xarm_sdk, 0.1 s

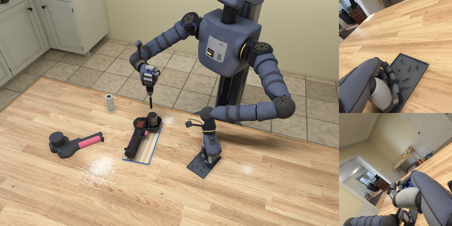R 533 27 313, -34 94 -1, 93 34 9, 0, tips 36 65 102, 20 39 68, 5 37 69, -9 33 68, -21 29 65. L 537 320 -2, 19 -4 -98, -38 -92 -4, 3, tips 18 -35 106, 18 -61 108, 6 -44 74, -10 -41 66, -21 -39 59. Base. Camera 1151 725 1016, -49 -52 -70, -73 69 0
right.set_servo_cartesian([532.8, 27.5, 313.4, 93.7, -84.7, -163.6])
right.set_gripper_position(0)
right.move_thumb(36.1, 65.0, 102.2)
right.move_index(20.2, 38.6, 68.4)
right.move_middle(5.4, 37.0, 68.9)
right.move_ring(-9.1, 32.5, 67.7)
right.move_little(-21.2, 28.6, 65.4)
left.set_servo_cartesian([537.5, 320.4, -1.8, -177.9, -11.2, -22.9])
left.set_gripper_position(23)
left.move_thumb(17.9, -34.6, 105.5)
left.move_index(18.3, -60.6, 107.7)
left.move_middle(6.3, -43.7, 73.9)
left.move_ring(-10.1, -40.5, 65.9)
left.move_little(-21.3, -39.3, 59.4)
base.move(0.0, 0.0, 0.0)

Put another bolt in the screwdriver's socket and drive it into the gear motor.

right.set_servo_cartesian([533.6, 28.0, 313.3, 98.4, -84.7, -168.2])
right.move_thumb(33.8, 74.3, 96.4)
right.move_index(20.3, 45.5, 53.4)
right.move_middle(5.4, 44.0, 52.0)
right.move_ring(-9.3, 39.5, 45.7)
right.move_little(-22.2, 39.5, 49.3)
left.set_servo_cartesian([537.5, 321.4, -5.2, -177.9, -11.0, -22.9])
left.set_gripper_position(31)
left.move_thumb(17.7, -32.8, 107.2)
left.move_index(18.4, -60.3, 108.2)
left.move_middle(6.3, -43.7, 74.0)
left.move_ring(-10.1, -40.7, 65.8)
left.move_little(-21.3, -39.3, 59.7)
base.move(-0.2, 0.0, 0.0)
